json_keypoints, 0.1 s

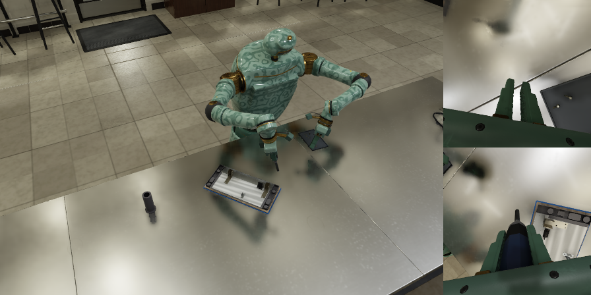R 631 -269 194, -4 30 -95, 88 -44 -17, 30. L 547 18 63, 11 -43 -89, -69 62 -38, 11. Base. Camera 1472 -873 1192, -67 29 -68, 41 91 -2
{"right": {"points": [635.6, -305.0, 308.0, 609.1, -258.3, 197.9, 652.9, -280.2, 189.3]}, "left": {"points": [533.6, 70.0, 170.9, 535.9, 27.7, 57.5, 557.4, 8.5, 69.4]}, "base": [0.0, 0.0, 0.000]}

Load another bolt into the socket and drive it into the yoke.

{"right": {"points": [639.5, -342.1, 314.7, 629.0, -312.9, 198.4, 645.8, -323.5, 195.9]}, "left": {"points": [524.5, 68.8, 173.7, 528.2, 40.8, 56.1, 541.4, 14.8, 66.8]}, "base": [0.0, 0.1, 0.000]}
